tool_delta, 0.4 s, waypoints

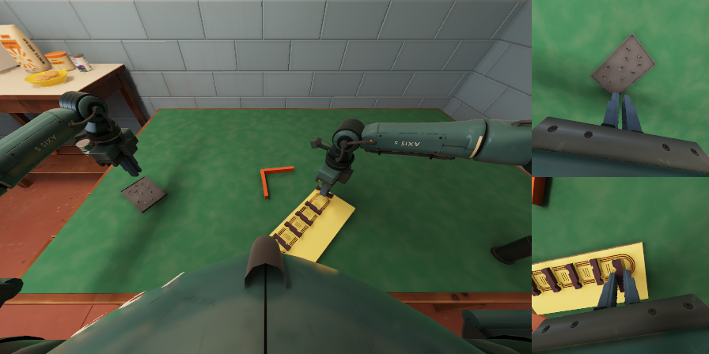R 191 451 350, -1 100 0, 68 1 73, 12. L -411 400 388, 0 100 0, 3 0 100, 8. Base. Head 0 48. Camera 518, 0 74 67, 100 0 0

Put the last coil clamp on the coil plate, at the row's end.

R500501521499499503488 L500500500500500500501 B500500500 E499500
